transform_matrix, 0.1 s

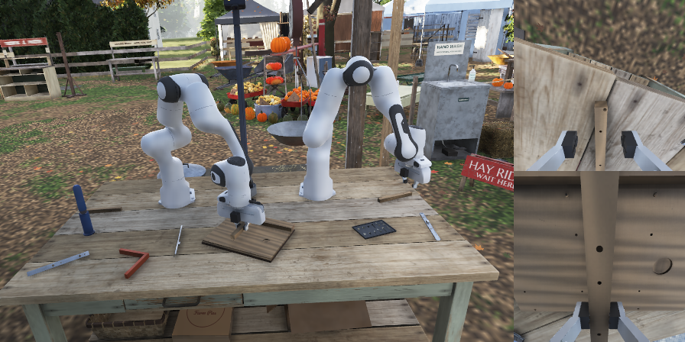R 450 -11 74, 0 0 -100, 48 88 0, 18. L 113 802 64, 0 1 -100, 95 33 1, 48. Camera 1645 69 798, -93 -1 -38, 1 100 -5
right matrix: -0.878 0.479 0.001 0.450 0.479 0.878 0.003 -0.011 0.001 0.004 -1.000 0.074; gripper: 0.018
left matrix: -0.325 0.946 0.004 0.113 0.946 0.325 0.005 0.802 0.004 0.005 -1.000 0.064; gripper: 0.048

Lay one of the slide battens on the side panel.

right matrix: -0.880 0.475 0.001 0.446 0.475 0.880 0.003 -0.017 0.001 0.003 -1.000 0.069; gripper: 0.000
